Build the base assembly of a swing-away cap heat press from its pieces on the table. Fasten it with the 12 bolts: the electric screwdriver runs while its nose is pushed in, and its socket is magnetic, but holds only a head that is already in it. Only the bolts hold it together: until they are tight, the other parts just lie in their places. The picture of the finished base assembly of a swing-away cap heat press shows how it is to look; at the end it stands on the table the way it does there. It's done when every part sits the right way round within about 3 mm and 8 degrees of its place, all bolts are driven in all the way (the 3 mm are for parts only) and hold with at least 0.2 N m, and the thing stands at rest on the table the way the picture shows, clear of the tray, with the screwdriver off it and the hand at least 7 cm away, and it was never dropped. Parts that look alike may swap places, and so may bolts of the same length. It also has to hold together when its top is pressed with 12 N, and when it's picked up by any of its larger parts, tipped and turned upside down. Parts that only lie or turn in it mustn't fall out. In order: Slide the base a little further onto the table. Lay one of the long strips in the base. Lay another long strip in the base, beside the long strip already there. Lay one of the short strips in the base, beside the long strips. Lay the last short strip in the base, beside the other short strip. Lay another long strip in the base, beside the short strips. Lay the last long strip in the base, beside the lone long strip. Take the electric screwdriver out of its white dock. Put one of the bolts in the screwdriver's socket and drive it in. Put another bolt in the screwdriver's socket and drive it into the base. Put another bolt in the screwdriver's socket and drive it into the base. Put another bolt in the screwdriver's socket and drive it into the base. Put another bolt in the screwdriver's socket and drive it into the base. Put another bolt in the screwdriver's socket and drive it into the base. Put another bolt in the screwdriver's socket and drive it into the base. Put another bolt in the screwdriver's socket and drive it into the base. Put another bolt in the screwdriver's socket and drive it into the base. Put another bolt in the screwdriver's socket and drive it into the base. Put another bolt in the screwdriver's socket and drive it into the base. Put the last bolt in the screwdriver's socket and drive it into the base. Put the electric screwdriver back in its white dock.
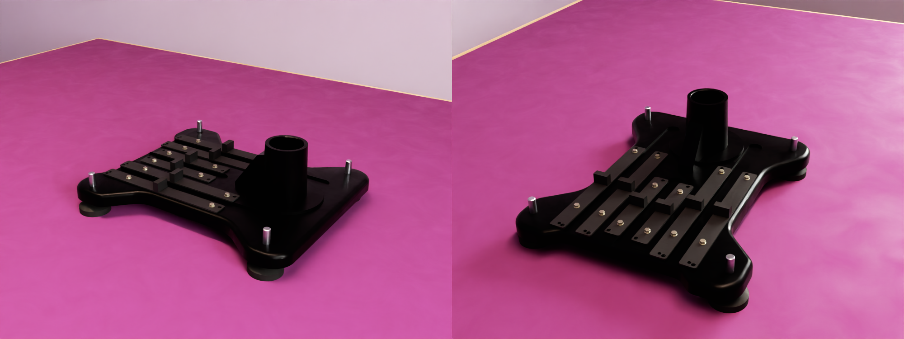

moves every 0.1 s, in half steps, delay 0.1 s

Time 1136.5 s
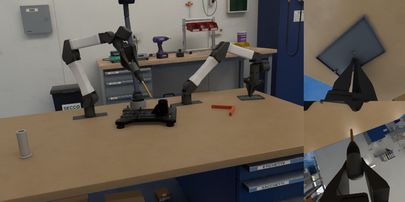C514 R475549603546547424589471536037 L653617694501600501431500573006

R509484497
hold
hold
L504502501501500499514
L504502501501500499506
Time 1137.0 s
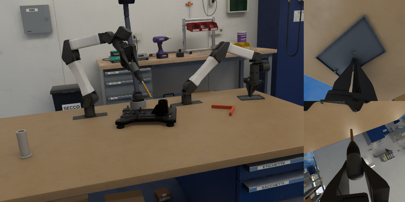C514 R475549603546547425589471536037 L653617695501600502431499572012

hold
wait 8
L509498497
L504488501501504496500
L507480504504508493497
